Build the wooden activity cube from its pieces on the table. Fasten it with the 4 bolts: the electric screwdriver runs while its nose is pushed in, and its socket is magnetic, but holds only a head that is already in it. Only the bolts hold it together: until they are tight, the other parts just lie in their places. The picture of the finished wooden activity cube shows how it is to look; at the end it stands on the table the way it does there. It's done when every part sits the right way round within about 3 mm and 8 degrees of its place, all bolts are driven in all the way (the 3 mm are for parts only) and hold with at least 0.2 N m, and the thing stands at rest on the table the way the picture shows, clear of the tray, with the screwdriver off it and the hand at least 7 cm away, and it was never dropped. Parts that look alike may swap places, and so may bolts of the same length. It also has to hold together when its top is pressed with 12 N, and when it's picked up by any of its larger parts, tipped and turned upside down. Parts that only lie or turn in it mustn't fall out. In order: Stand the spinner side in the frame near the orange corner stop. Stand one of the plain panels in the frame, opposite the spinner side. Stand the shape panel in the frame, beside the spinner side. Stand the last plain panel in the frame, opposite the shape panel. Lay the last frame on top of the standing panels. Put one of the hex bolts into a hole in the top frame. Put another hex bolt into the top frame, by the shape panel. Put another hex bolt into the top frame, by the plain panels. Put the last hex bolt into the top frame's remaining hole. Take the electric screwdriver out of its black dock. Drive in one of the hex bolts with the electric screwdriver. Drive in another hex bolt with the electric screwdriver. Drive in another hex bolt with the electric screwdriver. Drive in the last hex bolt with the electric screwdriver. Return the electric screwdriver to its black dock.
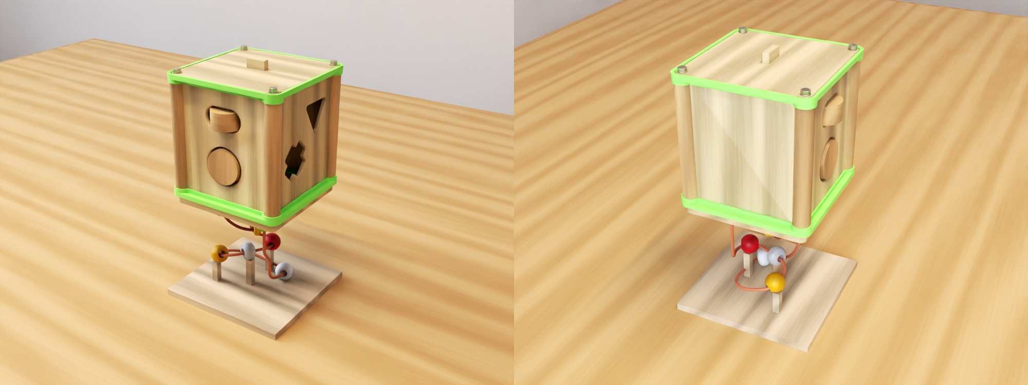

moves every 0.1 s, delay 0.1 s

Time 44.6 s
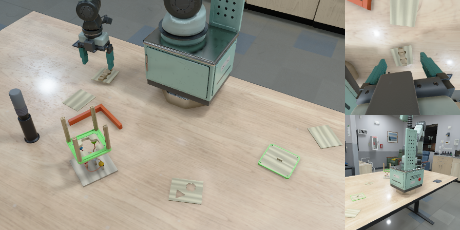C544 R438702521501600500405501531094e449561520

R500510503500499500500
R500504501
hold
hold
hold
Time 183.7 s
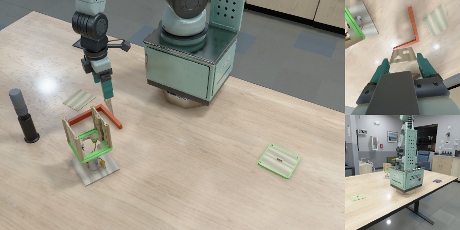C544 R452681465505600503457500590077e467549490

R503457500502532492500
R501457496501533492500
R497461490500532492500
R493464484499531492500
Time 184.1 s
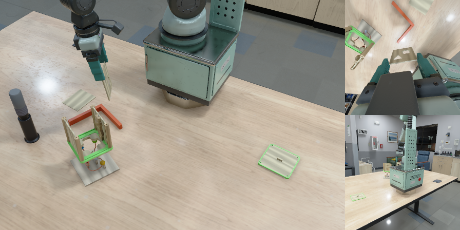C544 R452662464516599499504500600077e478541500

R488467478498531493500
R484473473498531493500
R482481469497530493500
R481487466496530494500
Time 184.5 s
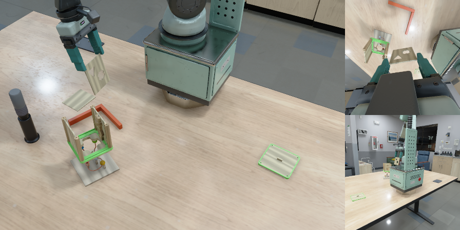C544 R447649455524596487549499587077e482540501

R481490465496529495500
R481494467496525496500
R482498470496519498500e487507495
R486503478497512499500
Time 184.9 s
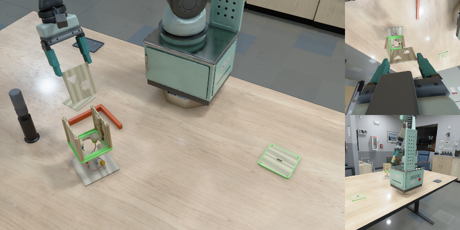C544 R438645440523593473579499562077e477542498

R493508488
R498510495499501500500
R500509499
R500505500
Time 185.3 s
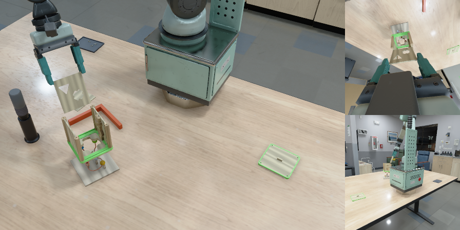C544 R435649435521593469583500556077e472545497

hold
hold
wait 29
R501502499500500501500
R501503498499499502500
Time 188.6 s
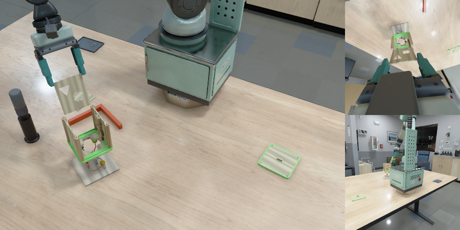C544 R435649435521593469583500556077e472545496

R501504498
R500504499
R500503500
R500502500
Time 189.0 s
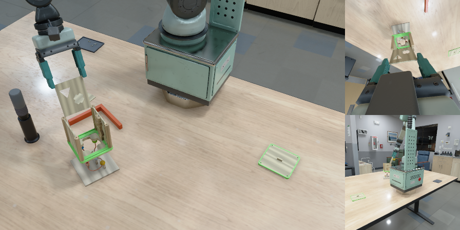C544 R436651435520593468582502557077e471545496

R501501501
hold
hold
R501501501
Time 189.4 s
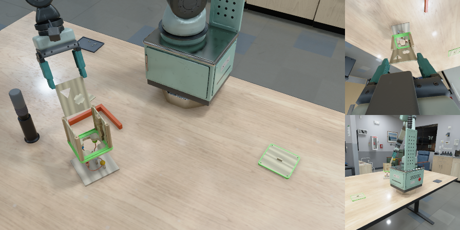C544 R436651435520593468583502556077e471545496

hold
R500500501
R499500501
R498501501500499500500
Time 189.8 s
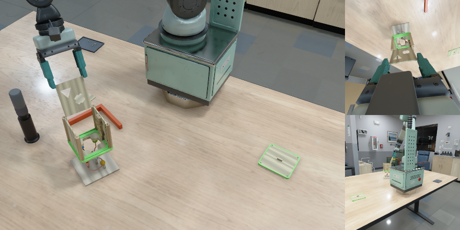C544 R436651435520593468583502556077e471545496

hold
R499501501
R500500501501500501500
R500500500
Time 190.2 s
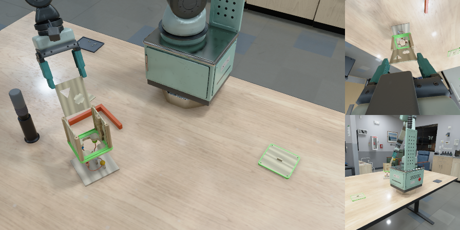C544 R435651435520593468582502557077e471546497

R501500499502501501500
R502500498504502502500
R503499497505502503500
R503498496506502504500
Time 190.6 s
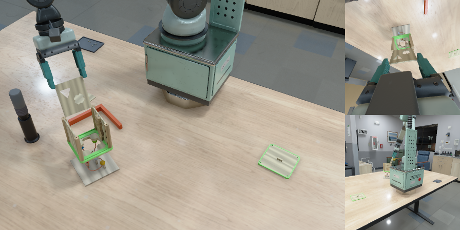C544 R436651435518594471583502556077e472545495

R503499496505502504500
R502500496504501503500
R501501497503500502500
R501501498503499502500
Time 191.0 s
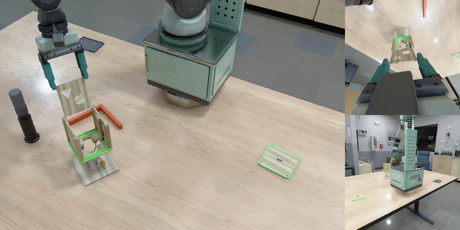C544 R437651434512597478584502555077e476544492

R501500498502498502500
R501500498502497502500
R500500498502497502500
R501500499502499502500
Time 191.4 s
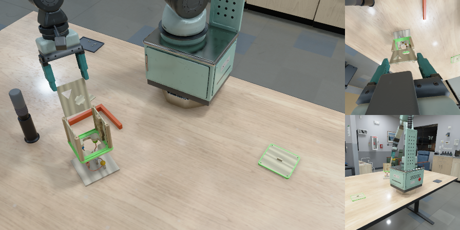C544 R437651433510598482583501556077e477544490

R502500498503500502500
R502500497504501503500
R503500496506502504500
R504500496506503504500
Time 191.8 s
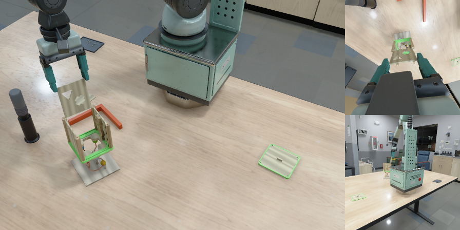C544 R438650432507599487582502557077e478544488

R504501495507503505500
R504501494508502505500
R503500494507501505500
R503501495506501504500
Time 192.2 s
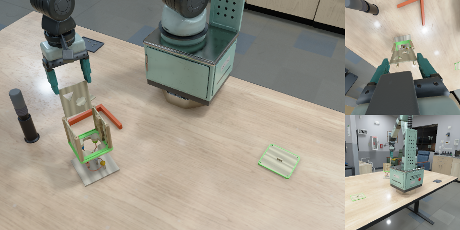C544 R439650430500600497584501555077e481544483

hold
R500500499501500501500
hold
hold
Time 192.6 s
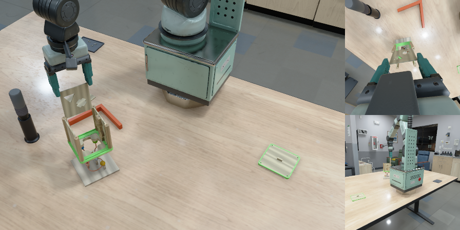C544 R440651428497600503584501554077e482545480

R500500500e527500478
hold
hold
hold
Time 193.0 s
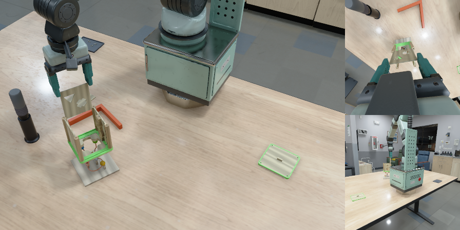C544 R440651428497600503584501554077e488545475

hold
hold
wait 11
R500503500
R500506500
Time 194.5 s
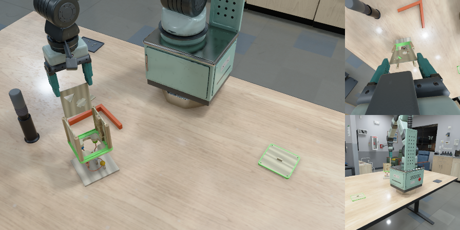C544 R440651428497600503584501554077e489545474

R500510500
R500513501501500499500
R499517501
R499520500500500500500
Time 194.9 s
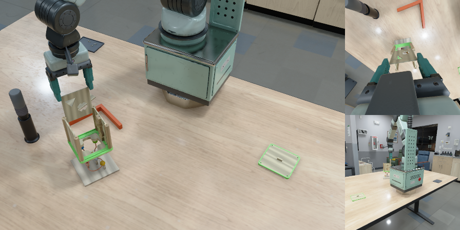C544 R440656429497600504584500554077e487546472

R500521499
R500521499
R500519499
R500516499
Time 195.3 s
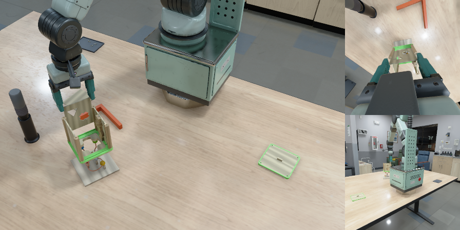C544 R440665428497600504584500554077e484550468

R500514499
R500511500
R500508500
R501505500
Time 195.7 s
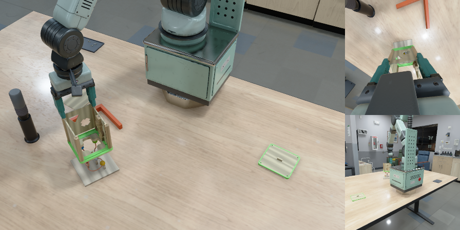C544 R440670428497600504584500554077e482552465

R501503500
hold
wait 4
R500500500500500500514
R500500500500500500513
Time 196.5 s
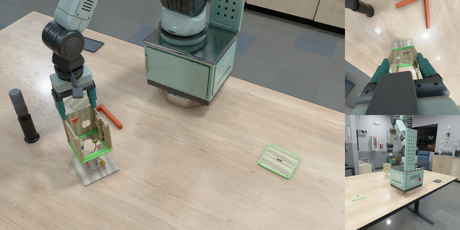C544 R440671428497600504584500554077e482553465

hold
hold
R500500500500500500504
R500496500
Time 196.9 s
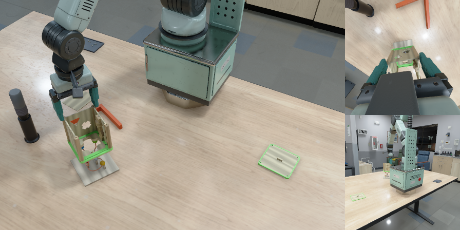C544 R440671428497600504584500554090e482553465

R499492500
R499487500
R500485500
R499485500
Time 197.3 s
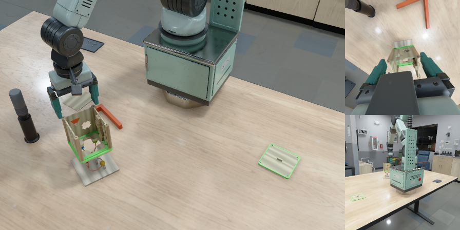C544 R440668428497600504584500554094e483551466

R499487500
R499493500
hold
hold
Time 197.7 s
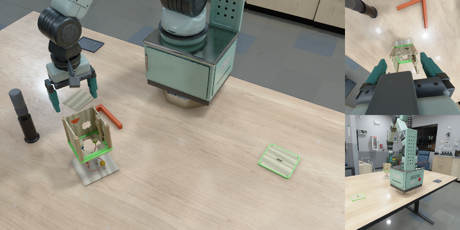C544 R440663428497600504584500554094e485549468

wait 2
R500499500
hold
R500500500
hold
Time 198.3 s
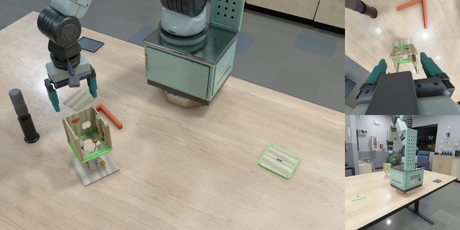C544 R440663428497600504584500554094e485549468

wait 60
R499502504500499500500
R496505511500497500500
R493510520500490500500
R490515528500480499500
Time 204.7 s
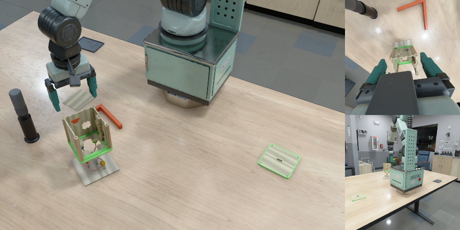C544 R439664430497600504583500556094e484549469

R487519534499471499500
R485520537499466499500
R484521539500464500500
R484521538500464500500
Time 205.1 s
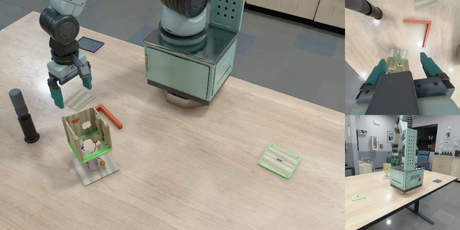C544 R434671444497600502555500583094e476549475

R485521536500464499500e470507525
R485520534500464499500
R485519534500465499500
R486521537500464499500
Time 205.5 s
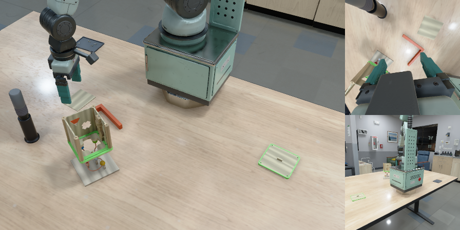C544 R427680460498600500504500600094e464552486

R485521538500464499500
R485521537501465500500
R486524536501465500500
R488529532501465500500
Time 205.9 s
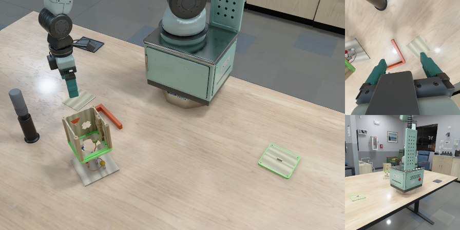C544 R422689476499600499452500588094e453558498

R491532525501470499500
R495530514500480500500
R498525506500489500500
R499518501
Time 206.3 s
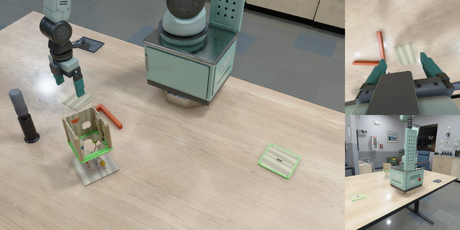C544 R418702487501600500419501559094e443568506

R499512500
hold
hold
hold
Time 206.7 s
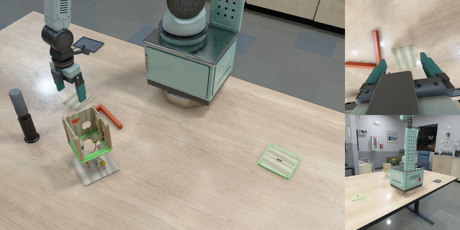C544 R418708487501600500418501557094e439573504

hold
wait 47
R498504497
R495510493
R493516491
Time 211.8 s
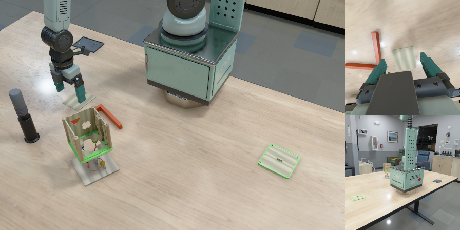C544 R417709486501600500418501557094e439573503

R492520492500501500500
R494519494
R497516496
R499510498
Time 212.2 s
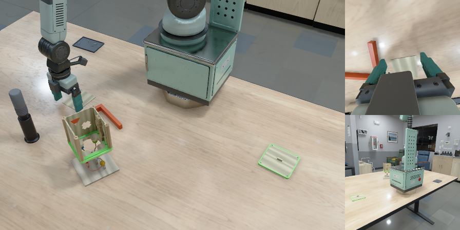C544 R414717483501600500418501558094e435580500

R500506500
R501505500
R501504500
R500503500
